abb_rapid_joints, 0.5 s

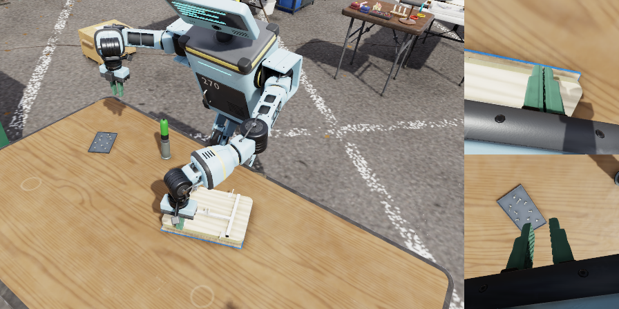R joints 102 69 -63 123 95 -106 39, 397 -331 260, -1 -1 -100, -26 97 0, 20. L joints 105 21 -91 41 88 -81 43, 668 260 96, -1 0 -100, 38 -93 0, 1. Torso joints 429. Base. Camera 1232 797 1094, -64 -40 -65, -58 81 7
T_ROB_R: MoveAbsJ [101.9,68.8,-63.1,123.5,94.9,-105.7,39.1], vmax, fine, tool0;
T_ROB_R: g_MoveTo 20.3;
T_ROB_L: MoveAbsJ [105.4,20.5,-90.8,41.3,87.5,-81.3,43.2], vmax, fine, tool0;
T_ROB_L: g_MoveTo 0.5;
Set_torso [428.7];
Set_base [0.0,0.0,0.0];

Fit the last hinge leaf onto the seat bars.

T_ROB_R: MoveAbsJ [101.9,68.8,-63.1,123.5,94.9,-105.7,39.0], vmax, fine, tool0;
T_ROB_L: MoveAbsJ [105.4,20.5,-90.8,41.4,87.5,-81.3,43.3], vmax, fine, tool0;
T_ROB_L: g_MoveTo 0.0;
Set_base [0.2,-5.6,0.0];
